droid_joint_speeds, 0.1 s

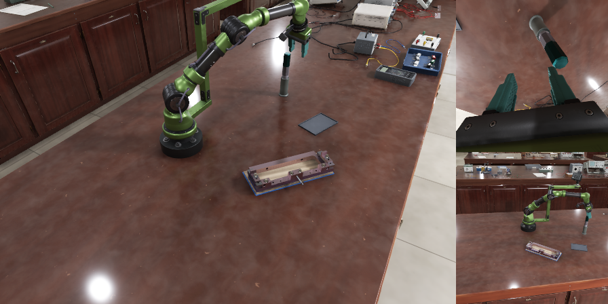R joints -48 43 29 52 -32 82 -34, 237 551 1003, -6 37 -93, -98 16 13, 54. Camera 727 -774 1572, -42 65 -63, 85 53 -2

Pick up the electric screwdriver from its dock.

[-0.44, 0.22, -0.09, -0.46, -0.41, 0.47, -0.54, 0.43]
